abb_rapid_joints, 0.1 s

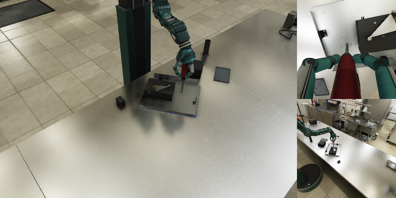R joints 26 23 77 15 -63 159, 541 -196 161, 1 1 -100, -99 12 -1, 28, tips 0 -23 152, 20 12 151, -19 11 152. Torso joints 801. Base. Camera 1154 -1002 932, -54 48 -69, 67 74 0
MoveAbsJ [26.3,23.4,77.4,14.8,-62.7,158.6], vmax, fine, tool0;
g_MoveTo 28.3;
Set_thumb [0.0,-22.6,151.7];
Set_index [20.2,11.6,151.5];
Set_middle [-18.6,10.7,151.6];
Set_torso [800.6];
Set_base [0.0,0.0,0.0];

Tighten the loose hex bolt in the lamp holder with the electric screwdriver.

MoveAbsJ [26.3,23.5,76.9,14.9,-62.2,158.5], vmax, fine, tool0;
g_MoveTo 13.5;
Set_thumb [2.0,2.4,138.7];
Set_index [-15.8,-1.4,128.5];
Set_middle [12.4,3.7,134.6];
